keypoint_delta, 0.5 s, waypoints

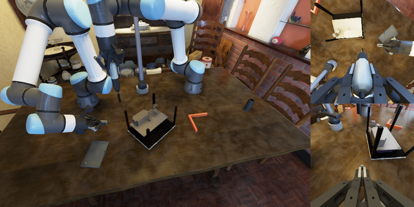R -284 564 492, 60 59 54, 67 0 -74, 2. L -193 301 583, 0 100 1, -75 0 -67, 32. Camera 1446, 0 66 76, 100 0 0

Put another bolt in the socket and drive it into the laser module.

R506516536533422521527422528 L459501497508501507494501494
